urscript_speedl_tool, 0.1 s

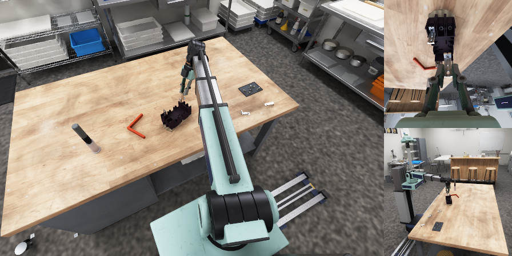R -44 690 730, -28 90 -33, 74 -1 -67, 17. Base. Camera 899, 0 82 58, 100 0 0

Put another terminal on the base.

speedl(in_tool([0.102, 0.018, 0.085, 0.03, -0.14, 0.03]), a=5)
rq_move(255)
set_base([0.000, 0.000, 0.00])
